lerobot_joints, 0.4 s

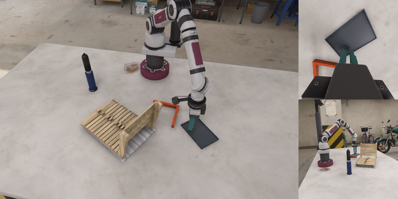R joints -31 50 87 -13 51 -75, 395 240 34, -1 -1 -100, 100 5 -1, 10. Camera 993 191 765, -69 -16 -70, -22 98 -1
{"j1.pos": -31.4, "j2.pos": 50.0, "j3.pos": 86.8, "j4.pos": -13.3, "j5.pos": 50.5, "j6.pos": -74.5, "grip.pos": 13}

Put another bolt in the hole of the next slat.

{"j1.pos": -31.6, "j2.pos": 50.5, "j3.pos": 86.1, "j4.pos": -13.2, "j5.pos": 50.6, "j6.pos": -71.2, "grip.pos": 16}
